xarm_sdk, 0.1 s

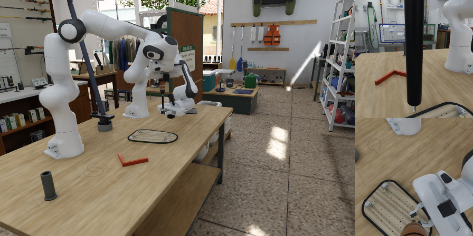R 442 50 361, -43 39 -82, 68 74 -1, 33. L 443 59 156, -26 -97 -1, -97 26 0, 18. Camera 1134 -1221 605, -40 86 -32, 91 42 -2
right.set_servo_cartesian([442.4, 49.7, 360.5, -179.5, -35.3, 137.1])
right.set_gripper_position(348)
left.set_servo_cartesian([443.0, 58.8, 156.5, 141.1, -89.6, -65.9])
left.set_gripper_position(187)

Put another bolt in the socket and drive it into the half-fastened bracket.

right.set_servo_cartesian([442.5, 49.6, 361.3, -179.5, -35.3, 137.1])
right.set_gripper_position(242)
left.set_servo_cartesian([443.0, 59.8, 156.5, 136.9, -89.6, -61.7])
